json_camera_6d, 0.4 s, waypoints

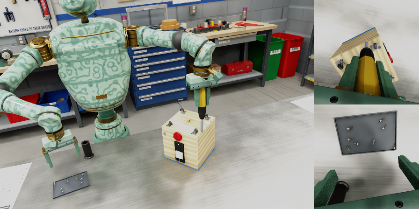R -396 233 971, 9 88 46, -86 30 -41, 105. L 175 -7 880, 9 88 46, -96 20 -19, 28. Base. Camera 730, -9 -88 -46
{"right": {"position": [-0.396, 0.233, 0.971], "rotation": [0.500, 0.357, -0.789, -0.861, 0.302, -0.409], "gripper": 0.105}, "left": {"position": [0.175, -0.007, 0.880], "rotation": [0.261, 0.430, -0.865, -0.962, 0.195, -0.193], "gripper": 0.028}, "base": [0.000, 0.000, 0.000]}

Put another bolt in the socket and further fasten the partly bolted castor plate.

{"right": {"position": [-0.397, 0.262, 0.969], "rotation": [0.361, 0.400, -0.842, -0.928, 0.243, -0.283], "gripper": 0.024}, "left": {"position": [0.176, -0.004, 0.882], "rotation": [0.262, 0.432, -0.863, -0.961, 0.195, -0.194], "gripper": 0.000}, "base": [0.000, 0.000, 0.000]}
